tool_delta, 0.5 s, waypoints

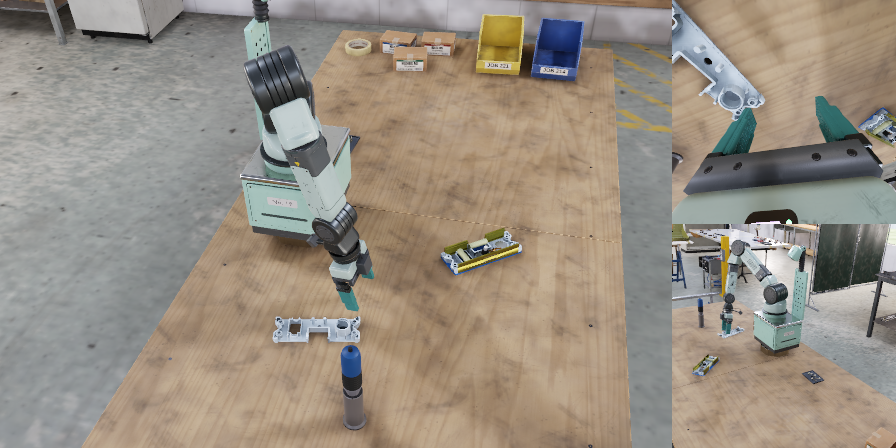R -4 1109 1076, 20 98 7, 40 -15 90, 84. Camera 1183, -3 65 76, 100 5 0

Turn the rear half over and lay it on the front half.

R649375480510505456500
